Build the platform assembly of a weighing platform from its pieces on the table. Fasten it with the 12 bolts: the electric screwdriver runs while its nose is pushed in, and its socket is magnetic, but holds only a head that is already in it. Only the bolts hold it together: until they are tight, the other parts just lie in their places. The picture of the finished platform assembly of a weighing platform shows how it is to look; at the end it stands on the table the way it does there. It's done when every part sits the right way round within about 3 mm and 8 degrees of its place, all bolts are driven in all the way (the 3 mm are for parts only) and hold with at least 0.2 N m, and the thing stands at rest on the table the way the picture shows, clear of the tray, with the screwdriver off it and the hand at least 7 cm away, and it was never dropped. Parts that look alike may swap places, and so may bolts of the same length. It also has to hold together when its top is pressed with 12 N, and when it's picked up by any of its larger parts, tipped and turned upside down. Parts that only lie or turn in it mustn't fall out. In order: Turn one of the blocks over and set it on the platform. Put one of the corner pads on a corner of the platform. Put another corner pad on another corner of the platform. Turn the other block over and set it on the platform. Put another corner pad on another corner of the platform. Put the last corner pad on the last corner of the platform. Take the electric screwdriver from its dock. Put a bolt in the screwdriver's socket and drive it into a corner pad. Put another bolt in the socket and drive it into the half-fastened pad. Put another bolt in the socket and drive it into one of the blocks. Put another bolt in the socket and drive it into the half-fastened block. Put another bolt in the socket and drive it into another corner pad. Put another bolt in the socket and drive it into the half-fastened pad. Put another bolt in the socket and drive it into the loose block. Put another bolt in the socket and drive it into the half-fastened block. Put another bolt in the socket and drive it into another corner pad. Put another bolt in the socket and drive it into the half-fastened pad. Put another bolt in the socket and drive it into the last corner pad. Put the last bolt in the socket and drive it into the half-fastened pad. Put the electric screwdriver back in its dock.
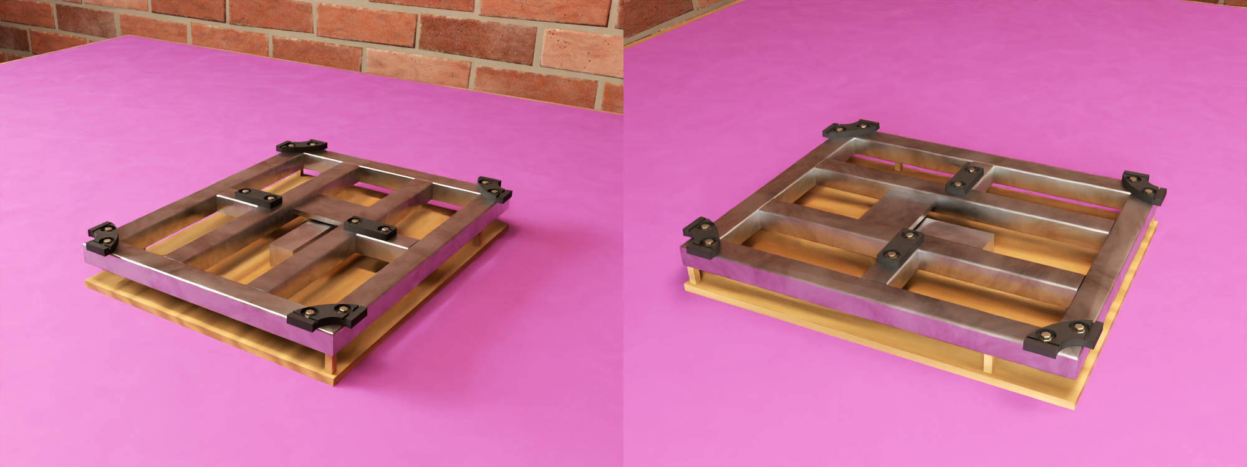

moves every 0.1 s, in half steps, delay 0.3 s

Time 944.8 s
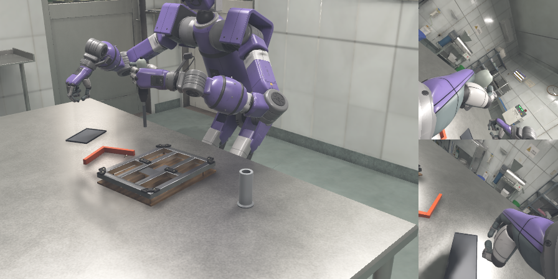C521 R376624685500600500431500428001t517535606i518560608m506543574r490541566e406604771 L441578623438495578578504562000t535435602i520461566m506462566r490464560e555612625

B519530500
B518529500
B515524500
Lr499492494 B511518500
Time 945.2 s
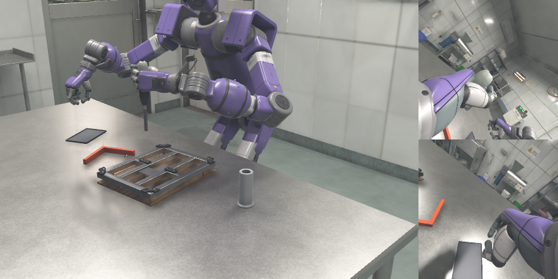C521 R379624674500600500431500428001t517535606i518560608m506543574r490541566e408604762 L444578612438495578578504562000t535435602i520461566m505462566r491464560e557612616

B505509500
hold
hold
hold
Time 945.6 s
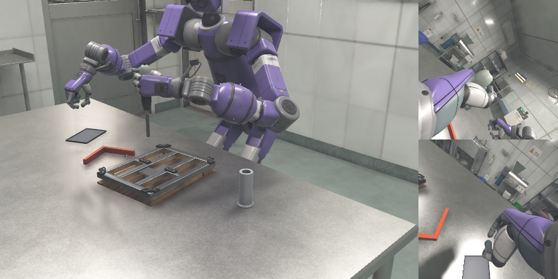C521 R382624662500600500431500428001t517535606i518560608m506543574r490541566e411604750 L447579601438495578578504562000t535435602i520461566m505462566r491464560e560612603

hold
Lm501492492
hold
hold
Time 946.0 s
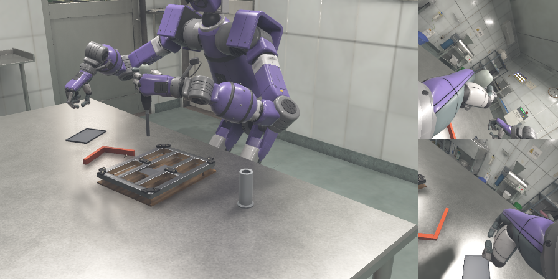C521 R381624663500600500431500428001t517535606i518560608m506543574r490541566e411604749 L447578602438495578578504562000t535435602i520461566m505462566r490464560e561612603

hold
hold
hold
Lr499493494
Lm500491493
hold
hold
hold
Lm499491493
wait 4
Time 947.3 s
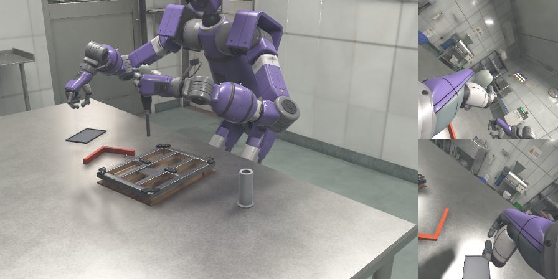C521 R382624663500600500431500428001t517535606i518560608m506543574r490541566e411604749 L447578601438495578578504562000t535435602i520461566m506462566r490464560e561612603

hold
hold
hold
Lm501491493
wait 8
Lm499491492
hold
hold
hold
hold
hold
Li502492491m500491493
hold
hold
hold
hold
Li501492492r500492494
hold
Lm501491493
Li500492491
hold
hold
hold
hold
Lm499491492r499493494
hold
hold
hold
hold
Lm500491493
hold
hold
hold
hold
R504502498500498500500 Lr499493494
R512506492500490498500
R522512484498478498500
